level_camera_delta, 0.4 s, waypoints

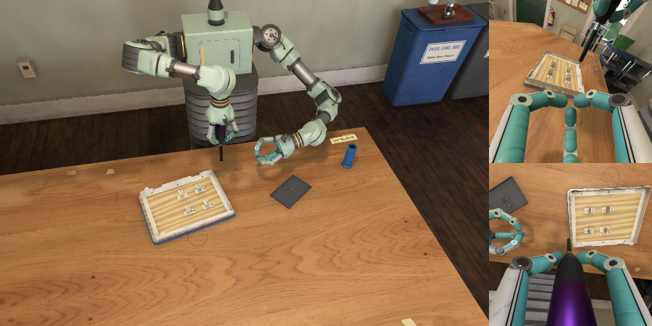R -70 894 954, -3 100 -2, -99 -2 15, 24, tips 0 -22 144, 17 8 144, -17 8 144. L 62 1024 988, -92 24 -32, -38 -77 52, 11, tips 0 13 133, 12 -7 133, -12 -7 133. Base. Camera 1165, 1 73 68, 100 -2 0

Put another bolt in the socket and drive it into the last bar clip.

R407544469500488500485t502525486i469479473m522486484 L531517490574475488501t500500500i500500500m500500501 B500500500
